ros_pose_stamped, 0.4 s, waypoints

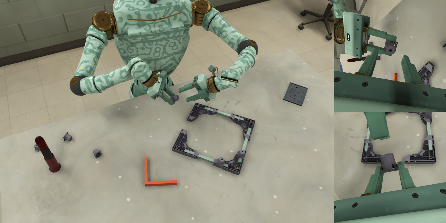R 488 -4 169, 30 63 -72, 91 -42 0, 32. L 514 48 209, -35 -74 -58, 24 52 -82, 50. Base. Camera 1338 -238 1086, -64 16 -75, 24 97 0
right_pose: {position: {x: 0.4878, y: -0.0041, z: 0.1686}, orientation: {x: -0.782, y: -0.498, z: -0.317, w: 0.199}}
right_gripper: {position: 0.0320}
left_pose: {position: {x: 0.5140, y: 0.0485, z: 0.2093}, orientation: {x: -0.193, y: -0.867, z: 0.449, w: 0.100}}
left_gripper: {position: 0.0504}
base: {forward: 0.0000, left: 0.0000, turn_left: 0.000}

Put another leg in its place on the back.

right_gripper: {position: 0.0000}
left_pose: {position: {x: 0.4982, y: 0.0168, z: 0.1829}, orientation: {x: -0.198, y: -0.865, z: 0.448, w: 0.109}}
